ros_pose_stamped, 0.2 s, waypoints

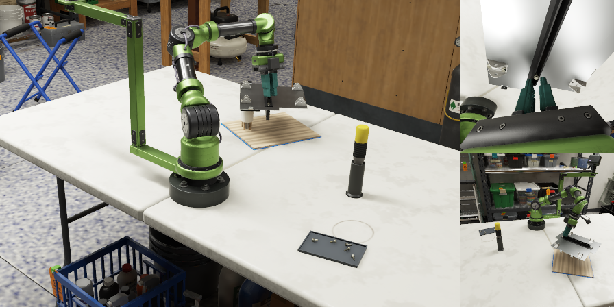R 434 91 926, -10 -24 -97, 92 -39 0, 15. Camera -1131 -1054 1618, 69 58 -43, 65 -76 3
pose: {position: {x: 0.4340, y: 0.0905, z: 0.9263}, orientation: {x: 0.826, y: 0.548, z: -0.110, w: 0.071}}
gripper: {position: 0.0145}

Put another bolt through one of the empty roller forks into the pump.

pose: {position: {x: 0.4341, y: 0.0905, z: 0.9264}, orientation: {x: 0.826, y: 0.548, z: -0.110, w: 0.071}}
gripper: {position: 0.0000}
